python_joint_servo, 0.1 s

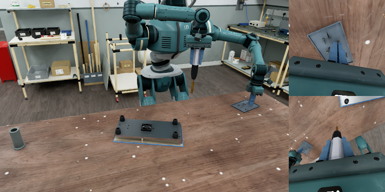R joints 123 18 -104 92 -59 87 89, 430 -33 330, 0 0 -100, -35 -94 0, 29. L joints 62 72 -83 100 -102 72 99, 410 391 28, 0 0 -100, 94 -35 0, 2. Torso joints 370. Base. Camera 1293 -551 656, -85 26 -47, 29 96 1
right.servo_j([2.149, 0.312, -1.821, 1.599, -1.028, 1.511, 1.556])
right.gripper.move(0.029)
left.servo_j([1.077, 1.254, -1.448, 1.751, -1.786, 1.254, 1.735])
left.gripper.move(0.002)
torso.move(0.370)
base.move(0.000, 0.000, 0.000)

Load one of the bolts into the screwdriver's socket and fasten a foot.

right.servo_j([2.137, 0.221, -1.806, 1.523, -1.020, 1.512, 1.574])
right.gripper.move(0.000)
left.servo_j([1.108, 1.268, -1.423, 1.774, -1.737, 1.301, 1.667])
left.gripper.move(0.004)
